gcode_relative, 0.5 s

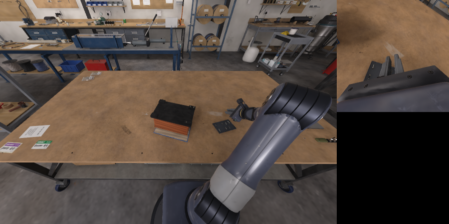R 579 -267 137, 74 23 -63, 60 -66 46, 12. Base. Head 0 45. Camera 22 152 698, 70 0 -71, 0 -100 0

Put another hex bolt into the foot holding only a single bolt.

G91 G1 X-29.0 Y-51.0 Z-71.6 A12.9 B9.2 C-23.6 S11.9
